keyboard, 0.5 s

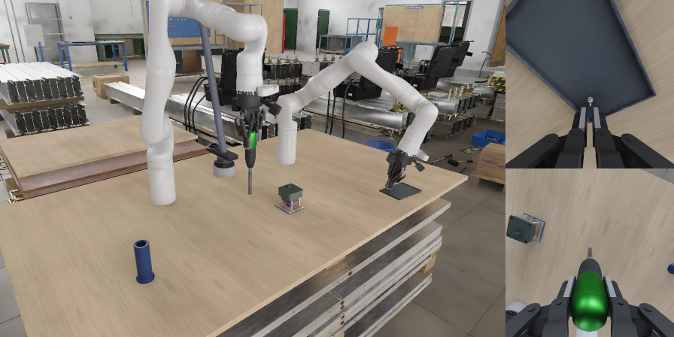R -3 328 1015, 2 100 -1, -51 0 -86, 32. L 568 606 1318, -28 96 2, -3 1 -100, 6. Camera 645, 0 38 92, 100 -1 0

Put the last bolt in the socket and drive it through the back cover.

R> x9 L> d4 f10 k1 e2 l1 z2
